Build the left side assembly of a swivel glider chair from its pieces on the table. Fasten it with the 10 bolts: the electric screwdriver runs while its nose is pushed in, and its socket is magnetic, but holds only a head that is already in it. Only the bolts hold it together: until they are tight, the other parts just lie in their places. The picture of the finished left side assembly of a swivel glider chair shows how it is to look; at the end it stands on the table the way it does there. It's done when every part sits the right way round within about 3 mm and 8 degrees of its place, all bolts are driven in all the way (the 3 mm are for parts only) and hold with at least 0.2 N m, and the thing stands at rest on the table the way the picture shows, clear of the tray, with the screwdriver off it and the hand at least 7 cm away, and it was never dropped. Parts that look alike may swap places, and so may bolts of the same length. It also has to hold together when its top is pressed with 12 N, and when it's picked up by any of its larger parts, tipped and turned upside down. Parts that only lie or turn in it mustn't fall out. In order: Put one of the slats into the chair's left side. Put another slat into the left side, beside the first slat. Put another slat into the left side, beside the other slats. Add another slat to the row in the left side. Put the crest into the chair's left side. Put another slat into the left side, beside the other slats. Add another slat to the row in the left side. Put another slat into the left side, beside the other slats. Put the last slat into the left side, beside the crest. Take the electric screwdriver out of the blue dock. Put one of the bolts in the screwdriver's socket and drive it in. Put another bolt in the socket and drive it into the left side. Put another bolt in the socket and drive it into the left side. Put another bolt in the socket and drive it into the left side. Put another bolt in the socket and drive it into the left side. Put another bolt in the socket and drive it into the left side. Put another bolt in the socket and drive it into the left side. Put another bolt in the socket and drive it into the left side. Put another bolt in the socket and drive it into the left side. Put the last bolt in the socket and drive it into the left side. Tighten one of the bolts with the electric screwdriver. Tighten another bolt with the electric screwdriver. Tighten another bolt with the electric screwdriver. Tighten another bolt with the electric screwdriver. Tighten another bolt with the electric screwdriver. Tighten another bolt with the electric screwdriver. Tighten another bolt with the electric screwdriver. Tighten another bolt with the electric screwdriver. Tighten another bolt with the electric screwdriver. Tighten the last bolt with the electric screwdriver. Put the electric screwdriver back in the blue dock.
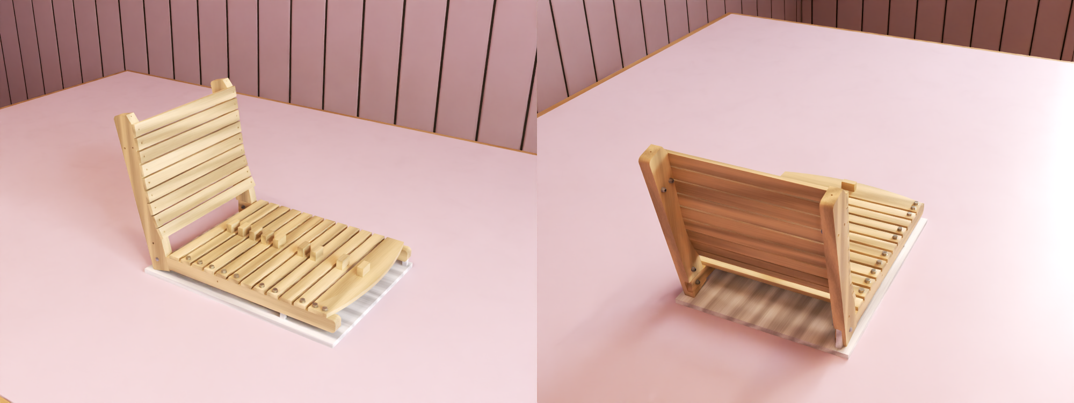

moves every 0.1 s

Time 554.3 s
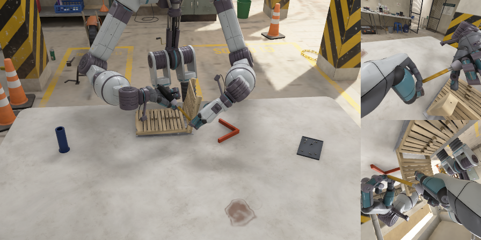C533 R507684591596471506511554583000t584617598i531559601m507549587e392686661 L516716574440574532543496590000t523450633i528435636m509445582e586690689

L505504498m500500503
L508507497t501500500m500500504
L508507497m500500504
L504504498i500501499m500500503
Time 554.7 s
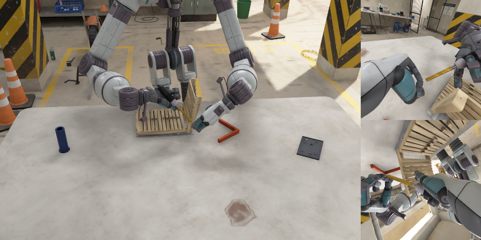C533 R507684590595471506511554583000t585617598i531559601m507549588e392687661 L519719573440574532543496590000t524451633i528435636m509445586e586689689

Lm500500503
L500500500
hold
Lm500500501
